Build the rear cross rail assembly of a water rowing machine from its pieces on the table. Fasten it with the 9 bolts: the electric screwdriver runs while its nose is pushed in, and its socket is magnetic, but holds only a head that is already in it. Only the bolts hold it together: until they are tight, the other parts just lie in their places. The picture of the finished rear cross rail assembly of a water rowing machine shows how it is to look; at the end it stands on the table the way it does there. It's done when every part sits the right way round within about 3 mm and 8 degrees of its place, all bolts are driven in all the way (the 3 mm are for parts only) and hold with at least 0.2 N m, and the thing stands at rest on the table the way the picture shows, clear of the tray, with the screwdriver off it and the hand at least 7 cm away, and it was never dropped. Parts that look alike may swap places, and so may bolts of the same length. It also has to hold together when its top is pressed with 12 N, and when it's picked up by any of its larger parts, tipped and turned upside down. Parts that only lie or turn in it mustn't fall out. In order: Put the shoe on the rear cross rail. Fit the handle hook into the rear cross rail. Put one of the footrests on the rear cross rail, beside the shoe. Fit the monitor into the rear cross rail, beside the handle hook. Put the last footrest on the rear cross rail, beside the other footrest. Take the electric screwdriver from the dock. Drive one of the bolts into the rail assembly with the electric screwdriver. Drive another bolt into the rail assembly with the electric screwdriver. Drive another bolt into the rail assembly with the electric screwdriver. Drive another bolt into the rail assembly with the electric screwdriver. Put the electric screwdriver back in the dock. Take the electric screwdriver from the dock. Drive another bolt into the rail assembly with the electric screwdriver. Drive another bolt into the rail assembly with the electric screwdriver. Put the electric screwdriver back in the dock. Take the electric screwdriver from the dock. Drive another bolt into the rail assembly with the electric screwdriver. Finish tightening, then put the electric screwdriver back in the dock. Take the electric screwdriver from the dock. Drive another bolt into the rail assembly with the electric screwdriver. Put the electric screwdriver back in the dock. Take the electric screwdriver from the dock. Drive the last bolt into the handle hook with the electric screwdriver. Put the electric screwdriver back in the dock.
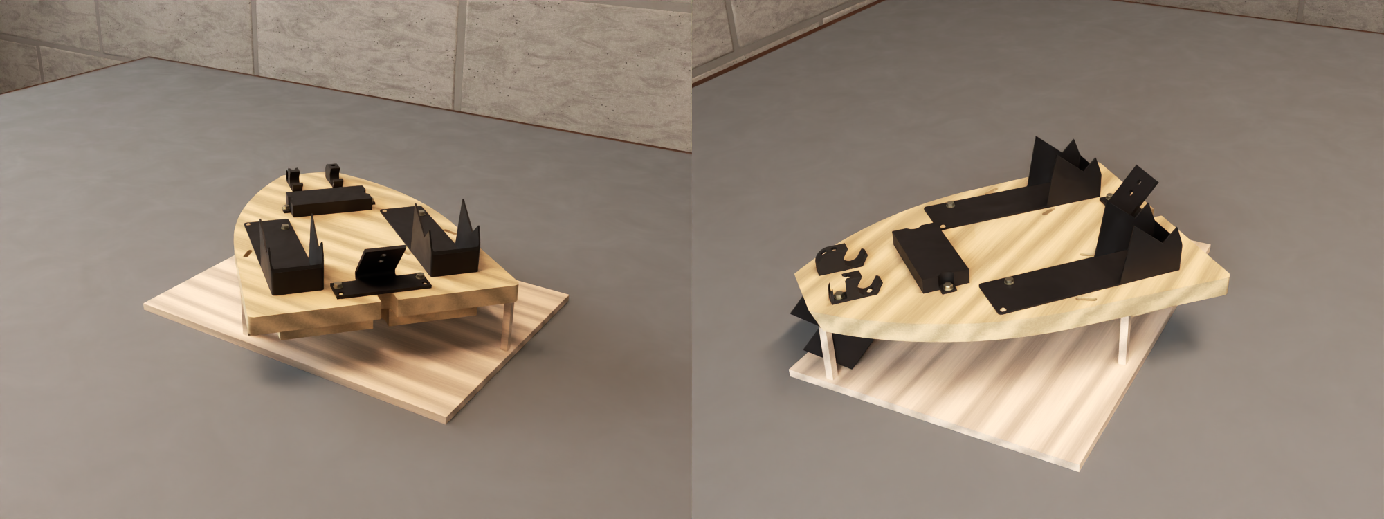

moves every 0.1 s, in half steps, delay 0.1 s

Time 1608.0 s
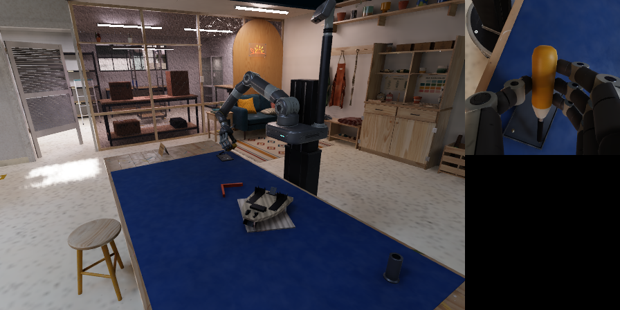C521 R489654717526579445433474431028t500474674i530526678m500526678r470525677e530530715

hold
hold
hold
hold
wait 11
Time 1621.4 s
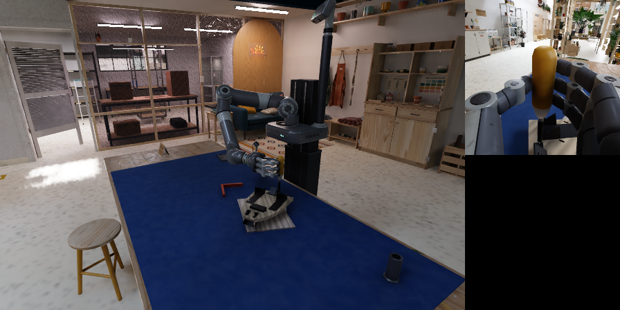C521 R553624536577499436436500423028t500474675i530525677m500525678r470525677e484548642

hold
hold
hold
hold
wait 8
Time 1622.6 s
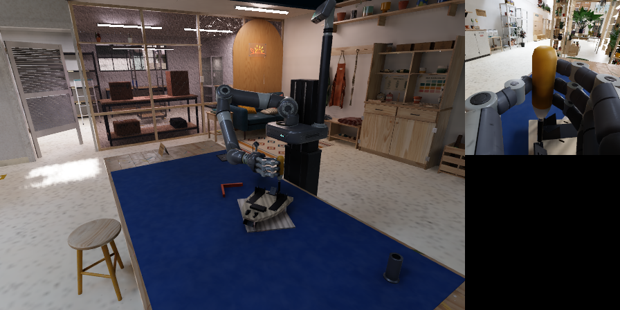C521 R553624536577499436436500423028t500474675i530525677m500525678r470525677e484548642

hold
hold
hold
hold
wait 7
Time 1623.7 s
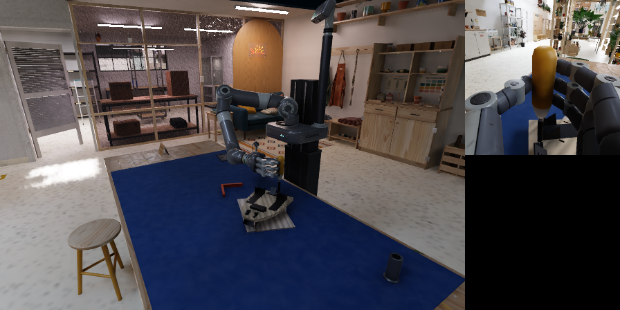C521 R553624536577499436436500423028t500474675i530525677m500525678r470525677e484548642

hold
hold
hold
hold
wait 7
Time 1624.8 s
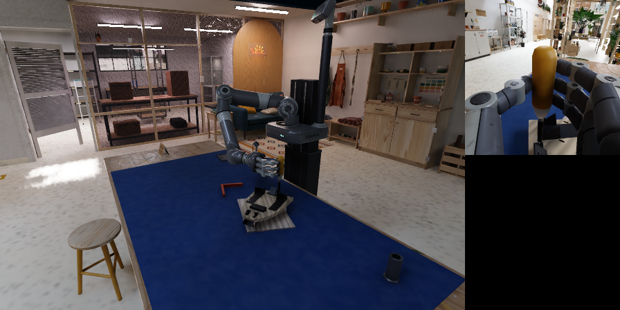C521 R553624536577499436436500423028t500474675i530525677m500525678r470525677e484548642

hold
hold
hold
hold
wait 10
